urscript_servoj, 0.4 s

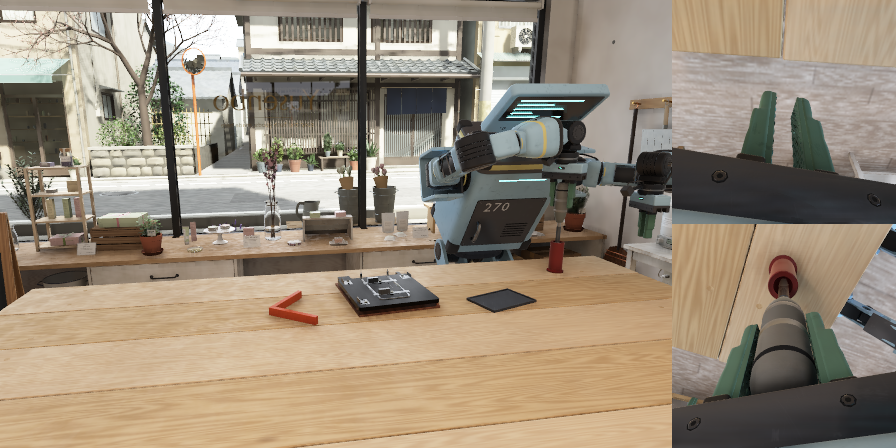R joints 139 11 -79 110 -71 97 -23, 364 19 975, -1 0 -100, -82 -57 0, 37. L joints 115 59 -70 125 94 -103 146, 426 260 883, 0 0 -100, -99 17 0, 15. Torso joints 307. Base. Camera 1568 -855 1201, -97 15 -21, 15 99 -1
servoj([2.4208, 0.1853, -1.3788, 1.9166, -1.2369, 1.6969, -0.3946]) # right
rq_move(170) # right
servoj([2.0056, 1.0231, -1.2257, 2.1810, 1.6347, -1.7914, 2.5541]) # left
rq_move(221) # left
set_torso([0.307])
set_base([0.000, 0.000, 0.0000])

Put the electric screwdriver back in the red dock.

servoj([2.3396, 0.1945, -1.4492, 1.9763, -1.3379, 1.6364, -0.3723]) # right
rq_move(193) # right
servoj([2.0058, 1.0224, -1.2260, 2.1806, 1.6355, -1.7922, 2.5539]) # left
set_base([0.000, 0.000, -0.0001])
